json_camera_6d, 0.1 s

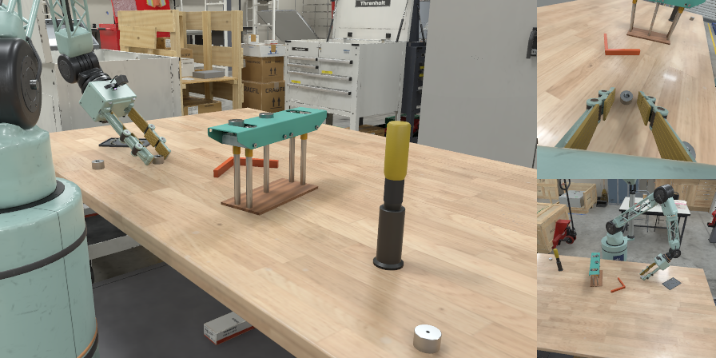R -309 -72 1391, 66 73 -18, -50 25 -83, 56. Base. Camera 371, 0 -96 -30
{"arm": {"position": [-0.309, -0.072, 1.391], "rotation": [0.561, -0.636, -0.530, -0.498, 0.252, -0.830], "gripper": 0.056}, "base": [0.000, 0.000, 0.000]}

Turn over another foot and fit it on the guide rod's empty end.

{"arm": {"position": [-0.309, -0.072, 1.391], "rotation": [0.562, -0.636, -0.529, -0.498, 0.251, -0.830], "gripper": 0.016}, "base": [0.000, 0.000, 0.000]}
